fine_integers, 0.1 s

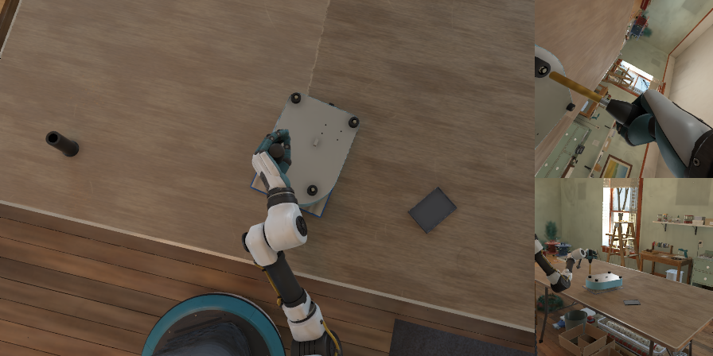R 575 -426 254, 68 -69 -24, 71 70 -1, 0, tips 16 41 122, 20 49 125, 6 45 124, -12 47 121, -27 53 109. Base. Camera 312 -306 1259, 18 -6 -98, -29 -96 0
57467,-42553,25420,7049,17112,-5640,0,1606,4071,12218,2027,4870,12487,575,4465,12361,-1237,4729,12129,-2686,5300,10940,0,0,0

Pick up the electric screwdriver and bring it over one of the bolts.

57418,-42421,24613,6995,17210,-5736,0,2029,6330,11269,1866,2872,11505,520,3984,12083,-1236,4721,12128,-2654,5242,10928,-19,-15,-5
